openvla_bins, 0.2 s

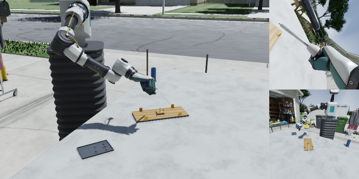R 86 36 1337, 28 95 -12, 94 -30 -18, 0, tips 35 63 103, 20 37 68, 5 35 69, -9 32 64, -22 31 60. Base. Camera 692, -1 -94 -35

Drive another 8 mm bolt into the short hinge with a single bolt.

135 116 138 107 111 118 0 128 128 128 127 128 129 128 128 128 128 128 128 128 128 128 128 128 128
